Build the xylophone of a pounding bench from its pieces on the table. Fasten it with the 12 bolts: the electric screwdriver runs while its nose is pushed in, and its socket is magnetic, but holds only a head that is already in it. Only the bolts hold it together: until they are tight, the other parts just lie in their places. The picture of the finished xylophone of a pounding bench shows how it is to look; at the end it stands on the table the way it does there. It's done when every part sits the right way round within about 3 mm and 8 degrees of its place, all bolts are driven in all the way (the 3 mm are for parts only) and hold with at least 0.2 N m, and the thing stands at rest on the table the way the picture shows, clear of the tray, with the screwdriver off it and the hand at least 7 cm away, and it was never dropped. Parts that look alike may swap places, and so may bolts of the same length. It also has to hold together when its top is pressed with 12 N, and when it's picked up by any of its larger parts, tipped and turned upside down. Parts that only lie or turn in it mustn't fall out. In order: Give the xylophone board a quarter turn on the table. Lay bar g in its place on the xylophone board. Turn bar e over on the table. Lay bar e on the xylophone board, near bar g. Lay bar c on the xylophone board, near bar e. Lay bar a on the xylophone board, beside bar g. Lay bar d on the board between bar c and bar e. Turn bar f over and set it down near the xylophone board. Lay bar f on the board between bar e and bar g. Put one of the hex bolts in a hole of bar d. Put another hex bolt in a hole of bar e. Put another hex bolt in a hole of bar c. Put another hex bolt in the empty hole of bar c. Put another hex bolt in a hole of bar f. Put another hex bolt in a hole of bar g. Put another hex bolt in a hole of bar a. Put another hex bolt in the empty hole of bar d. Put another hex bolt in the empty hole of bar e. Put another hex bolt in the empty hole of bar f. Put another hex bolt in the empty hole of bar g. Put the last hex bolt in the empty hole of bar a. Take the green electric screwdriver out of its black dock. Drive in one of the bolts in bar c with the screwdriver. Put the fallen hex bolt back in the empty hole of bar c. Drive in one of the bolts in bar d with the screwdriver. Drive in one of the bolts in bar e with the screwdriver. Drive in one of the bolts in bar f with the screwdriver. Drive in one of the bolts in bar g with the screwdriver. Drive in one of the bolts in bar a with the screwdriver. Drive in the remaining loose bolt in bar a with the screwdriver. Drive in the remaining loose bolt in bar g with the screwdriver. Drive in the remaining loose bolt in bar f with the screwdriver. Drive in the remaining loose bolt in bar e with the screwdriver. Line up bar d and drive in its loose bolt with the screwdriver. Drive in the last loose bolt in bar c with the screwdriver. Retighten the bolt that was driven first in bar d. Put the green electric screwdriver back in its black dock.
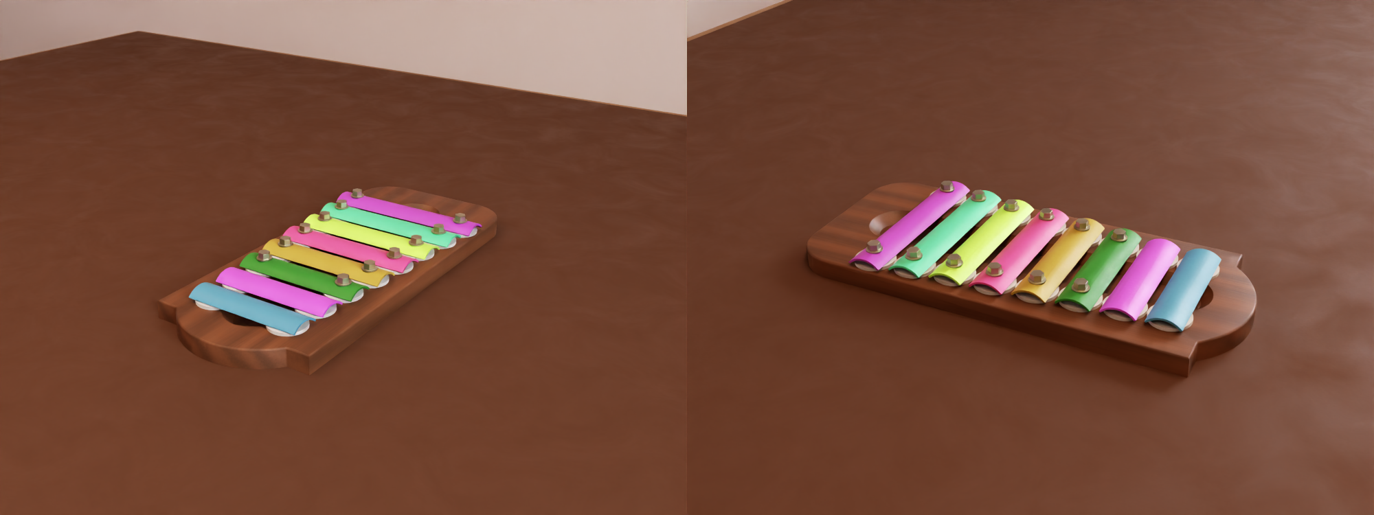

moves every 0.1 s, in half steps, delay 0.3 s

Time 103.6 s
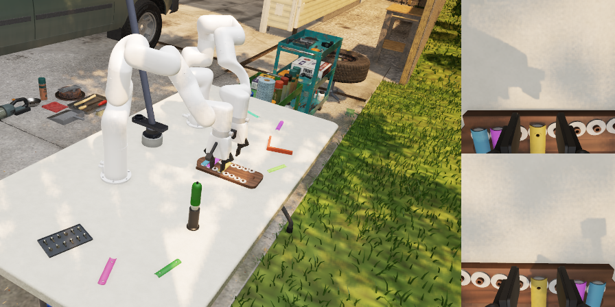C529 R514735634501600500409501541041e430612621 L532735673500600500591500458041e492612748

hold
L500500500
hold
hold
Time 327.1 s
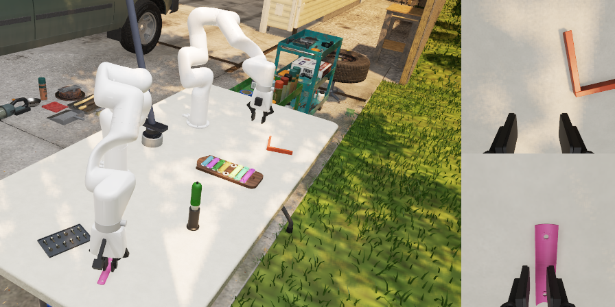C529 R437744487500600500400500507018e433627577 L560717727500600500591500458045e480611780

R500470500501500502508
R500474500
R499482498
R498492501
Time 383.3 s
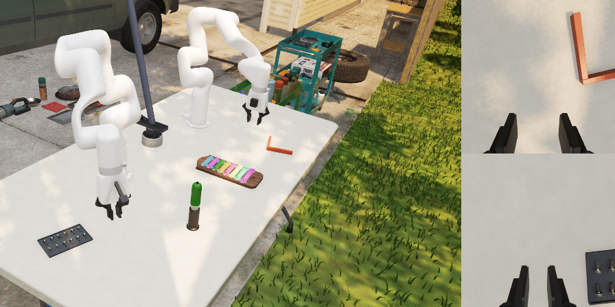C529 R427732532513598483421500439019e387613619 L555717722500600500591500459045e478612782

R437516474446502454500
R450520483455502461500
R467522486468502473500
R483526489483502485503
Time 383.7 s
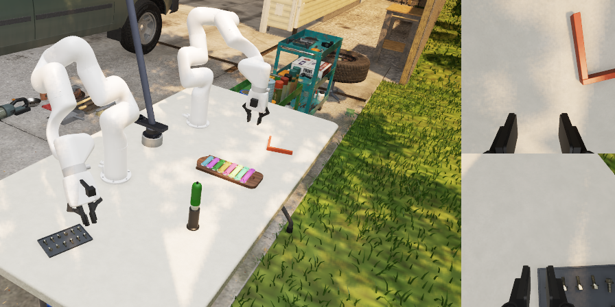C529 R410733522543575450424500434016e361628624 L555717722500600500591500459045e478612782

R491528494493502493503
R498522497496500498495
R500514500
hold
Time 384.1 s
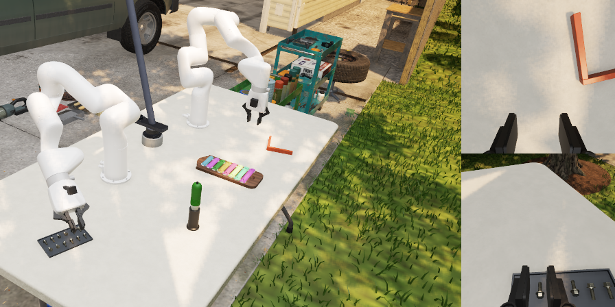C529 R403739520556551434424500435020e342660637 L555717722500600500591500459045e478612782

hold
hold
hold
hold
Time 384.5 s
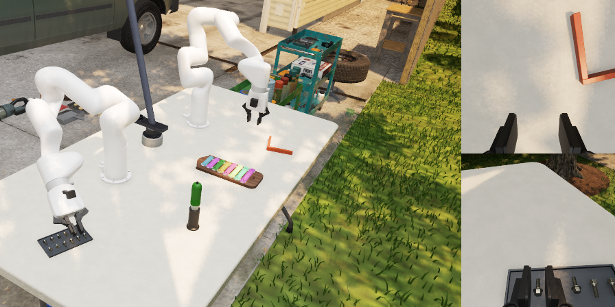C529 R402742519556549433424499435015e341664637 L555717722500600500591500459045e478612782

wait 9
R500502500
R502506499502498499500
R502508499
R500508500
R500508500501500502500
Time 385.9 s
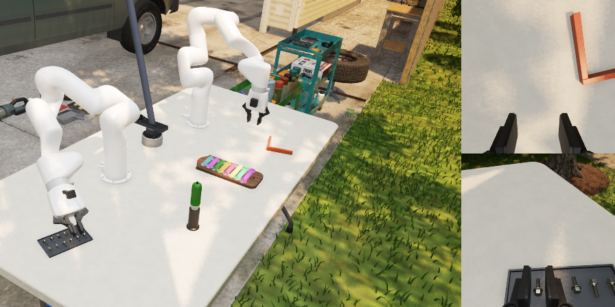C529 R402742519556549434424499435015e341664637 L555717722500600500591500459045e478612782

R500508500 Le506500506
R500508500
R500510500
hold
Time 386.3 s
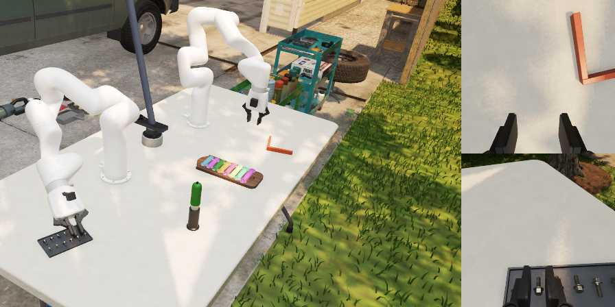C529 R402744519557550435424500435015e340665636 L555717722500600500591500459045e478612782

hold
R500500500500500500493
hold
hold
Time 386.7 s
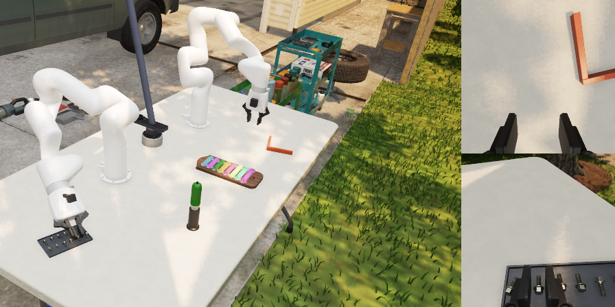C529 R403745519556550435424500435015e340665634 L555717722500600500591500459045e479612783

hold
hold
R500500500500500500496
hold
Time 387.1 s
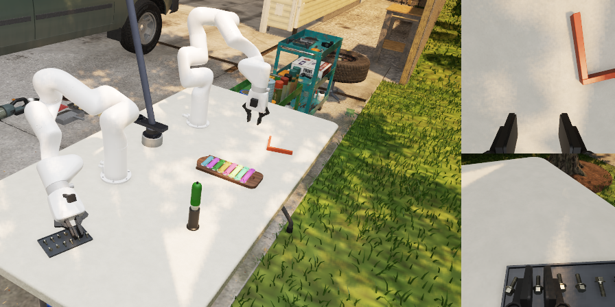C529 R403745519556550435424500435011e340665634 L555717722500600500591500459045e479612783

hold
hold
hold
hold
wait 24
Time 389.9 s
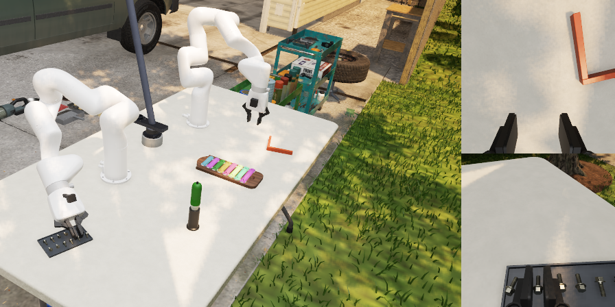C529 R403745519556550435424500435010e340665634 L555717722500600500591500459045e479612783

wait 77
R500498500
R500486500
R501470502501500502500
R514462510511500509500
R532464519524500522500
R553476530539500534500
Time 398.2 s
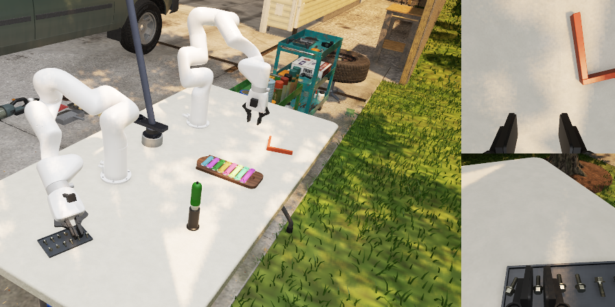C529 R403744519556550434424500435010e340665635 L555717722500600500591500459045e479612783

R568488537548502543500
R576498546551504545500
R581504557553508544500e668400482
R581506564550516536500
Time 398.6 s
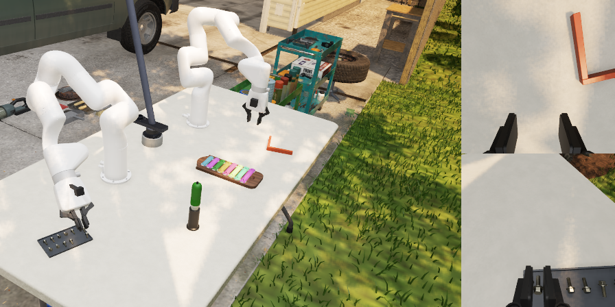C529 R408737523548567444424500435010e352637625 L555717722500600500591500459045e479612783

R580500567542522530500
R581492568533526521500
R586488568527528518500
R584486565520532513500
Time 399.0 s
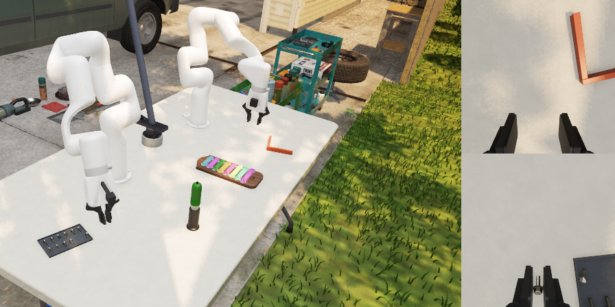C529 R425737534521594472420500440010e386614619 L555717722500600500591500459045e479612783

R587486567517534508500
R588486571514536503500
R587486570513536501500
R588488571512536499500
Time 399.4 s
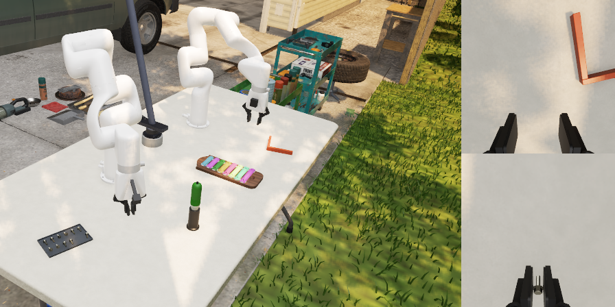C529 R442736548504599489409500459010e392612621 L555717722500600500591500459045e479612783

R588490571510538501500
R588488571510538501500
R585488571512536499500
R588488571511534498500
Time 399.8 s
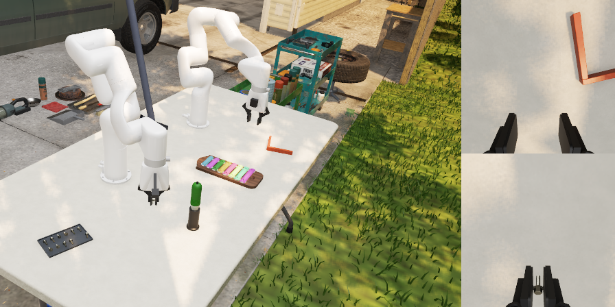C529 R460734563501600498401500484010e396611619 L555717722500600500591500459045e479612783

R585490571509532496500
R588492571507530496500
R585494571507526496500
R586496572505522497500
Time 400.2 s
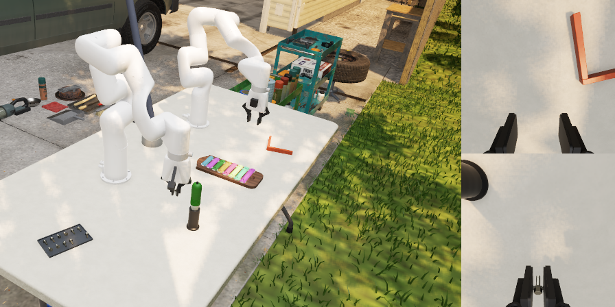C529 R478732579500600505401500511010e403610617 L555717722500600500591500459045e479612783

R586496572503520498500
R586498575502516499500
R584500576502512499500
R581504576499508498500
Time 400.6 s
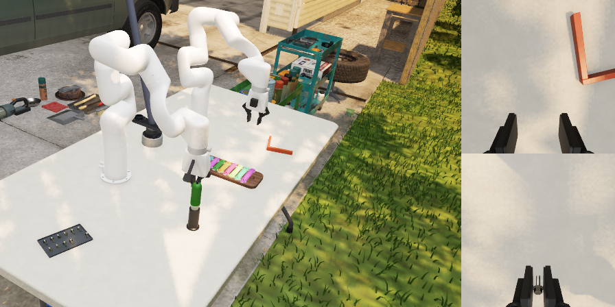C529 R496731594504599510405501530010e413610616 L555717722500600500591500459045e479612783

R581506576499506498500
R581506576497504499500
R579504572
R574506571497500499500
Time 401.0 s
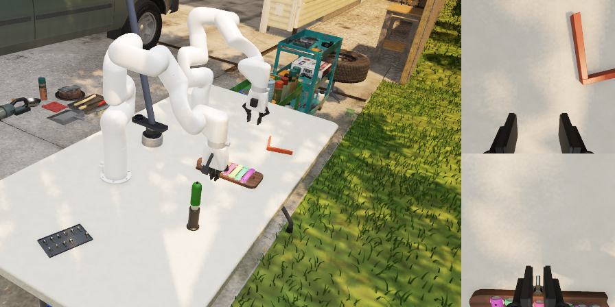C529 R514731610505599510408500539010e425611616 L555717722500600500591500459045e479612783

R562508557498502501500e552522521
R545512542
R527518523
R510524508499500498500
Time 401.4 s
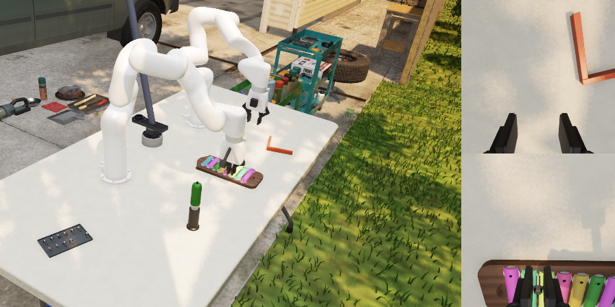C529 R531732626504600508409501541010e439616619 L555717722500600500591500459045e479612783

R502524503
R500516500
hold
hold
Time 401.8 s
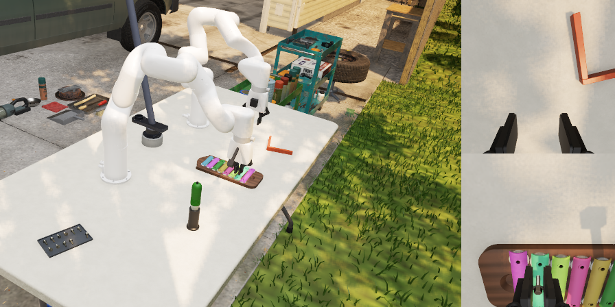C529 R537736632504600508409500542010e446619621 L555717722500600500591500459045e479612783

hold
hold
hold
hold
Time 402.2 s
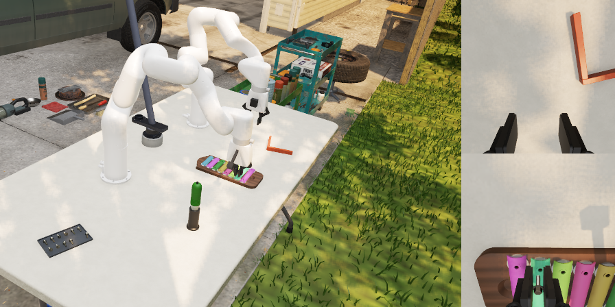C529 R537738632504600507409501541010e447620621 L555717722500600500591500459045e479612783

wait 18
R497504499
R494508499
R493510497
hold
R500504500
hold
R500504500497500499500
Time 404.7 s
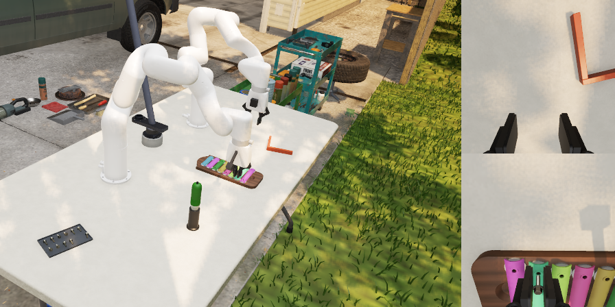C529 R536739632504600507409501541010e447620621 L555717722500600500591500459045e479612783

hold
R500502500500500500500
hold
R501500502
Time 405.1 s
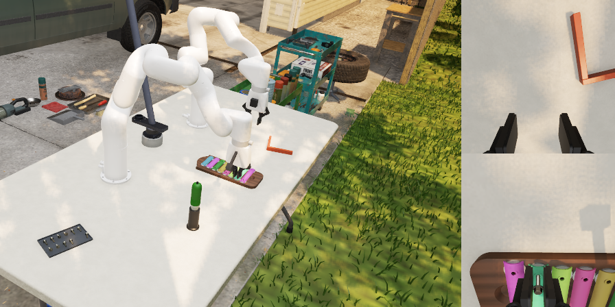C529 R536740632505600507409501542010e447620621 L555717722500600500591500459045e479612783

hold
hold
R500502500502500499500
R499502498503500498500
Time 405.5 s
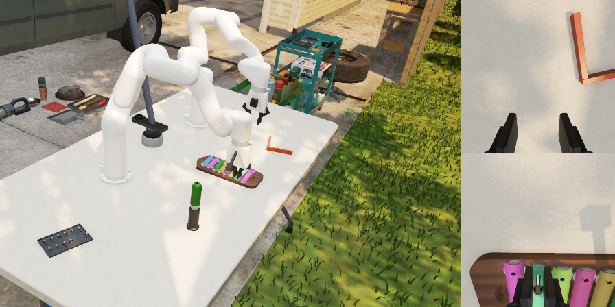C529 R536740632505600507409501542010e448620622 L555717722500600500591500459045e479612783

R499504498506500498500
R499504498508500497500
R499506496509500496500
R499504496508500494500
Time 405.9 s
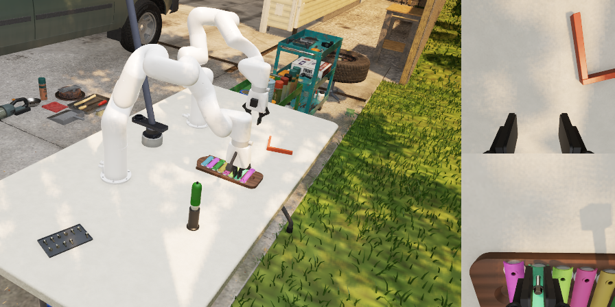C529 R536741632505600508409501542010e448620621 L555717722500600500591500459045e479612783

R501504497508500494500
R498504501508500497500
R499504498
hold
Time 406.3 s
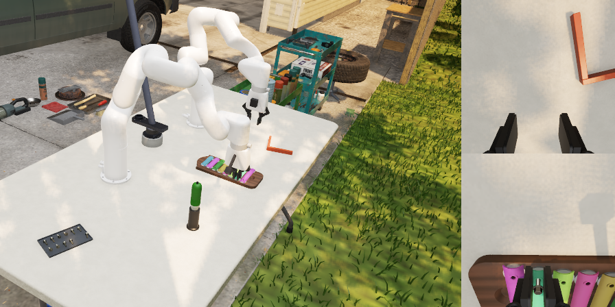C529 R536741631508599514409501542010e448620620 L555717722500600500591500459045e479612783

hold
hold
hold
hold
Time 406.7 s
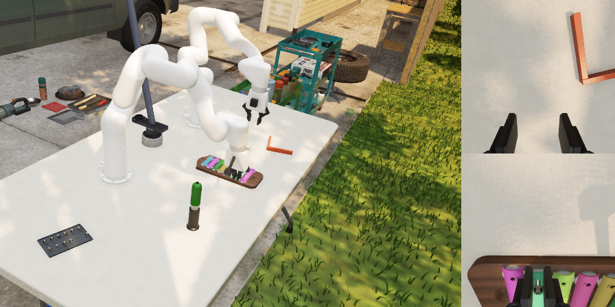C529 R536742631509598517409501542010e448620619 L555717722500600500591500459045e479612783

R500500500500500500514
R500500500500500500504
hold
R500494500
R500484500
R500476500
R500476500
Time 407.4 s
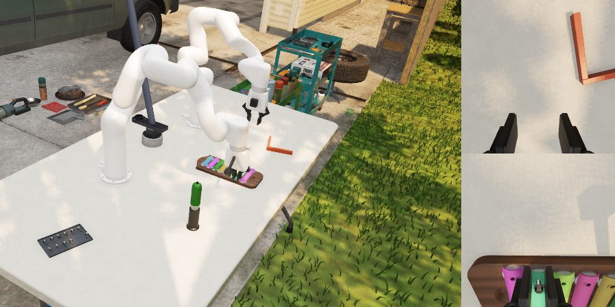C529 R536742631509598517409501542015e448620619 L555717722500600500591500459045e479612783

R500484500
R500494500
hold
hold
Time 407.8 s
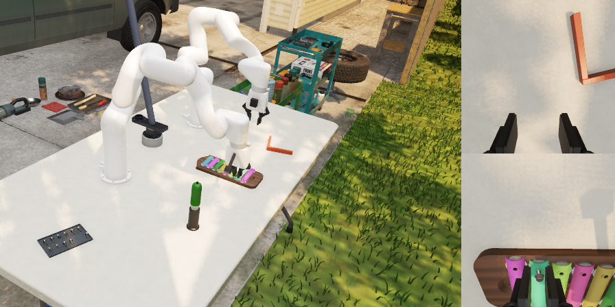C529 R536738631509598517409501542015e445619619 L555717722500600500591500459045e479612783

hold
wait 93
R491498494494498502500
R477496484484494506500
R457492468476486511500
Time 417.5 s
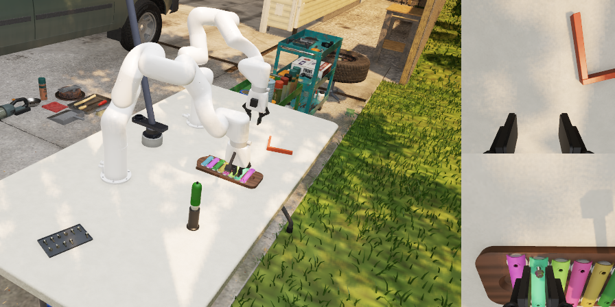C529 R536737631509598517409501542015e445618619 L555717722500600500591500459045e479612783

R436492447470480513500
R421494432471476510500
R417496425478474507500
R414498420486472504500
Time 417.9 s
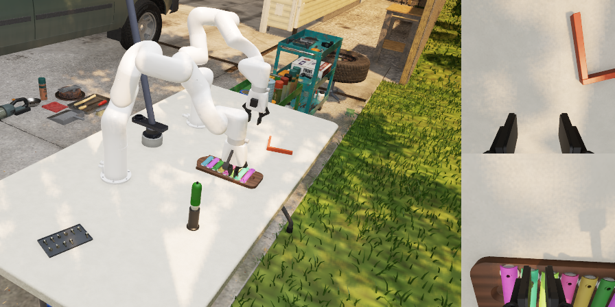C529 R530736626503600505406501535015e442617620 L555717722500600500591500459045e479612783

R415498419492474503500
R417500425497474502500
R419500422498474501500
R421500420498476501500
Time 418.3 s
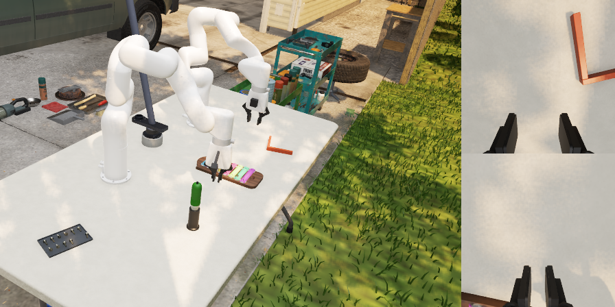C529 R512735610500600491401502516015e430613618 L555717722500600500591500459045e479612783

R420500423500476500500
R418500420500476500500
R418504423501474502500
R419502422501474502500
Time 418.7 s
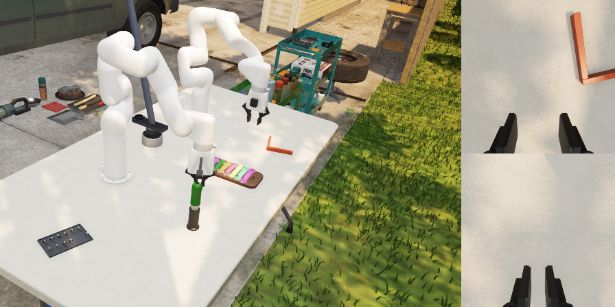C529 R495735594501599490400501497015e416610616 L555717722500600500591500459045e479612783

R418502420501476502500
R419502417500476500500
R419502417500474500500
R421502418501474502500
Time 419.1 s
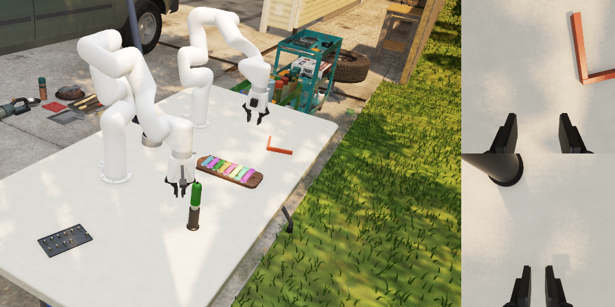C529 R478736577503600491402501479015e404610615 L555717722500600500591500459045e479612783

R420502419501476502500
R421500420500476500500
R420498419497476499500e484504491
R419500422494476499500
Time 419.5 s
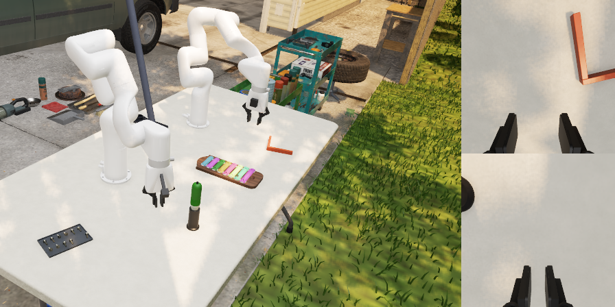C529 R461736560504600493408501461015e396611616 L555717722500600500591500459045e479612783

R419502424491478497500
R413502426484480491500
R413500426478482486500
R410500430471484478500
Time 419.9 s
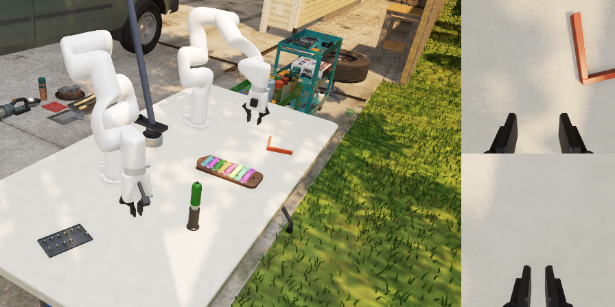C529 R443736544506599491416501445015e393612615 L555717722500600500591500459045e479612783

R411498434463488469500
R408496441453494462500
R411496449447498456500
R419500460447500453500
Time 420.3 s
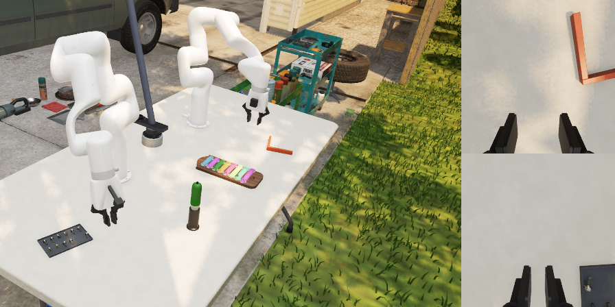C529 R424736528521595476424500435015e388613615 L555717722500600500591500459045e479612783

R419502465447502453500
R442506474456500462500
R456516481471502474500
R481522489483500485500
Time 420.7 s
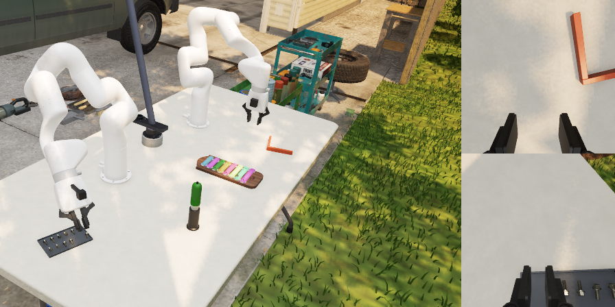C529 R405736518547570447425500434015e357632622 L555717722500600500591500459045e479612783

R492524496
R497520499
R502510499
hold
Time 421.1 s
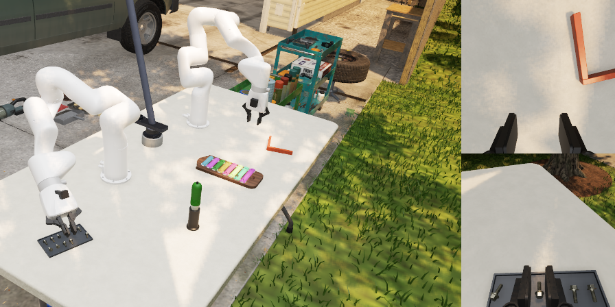C529 R398740515557550435425499434015e341665638 L555717722500600500591500459045e479612783

hold
hold
hold
hold
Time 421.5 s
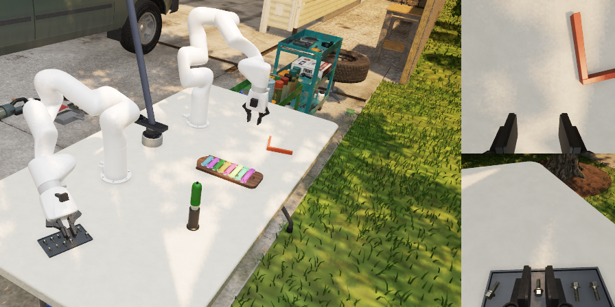C529 R398742515557550435425499434015e340667637 L555717722500600500591500459045e479612783

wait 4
R500502500
R500504500500498500500
R500506500
R500506500
R503508501
R500510500
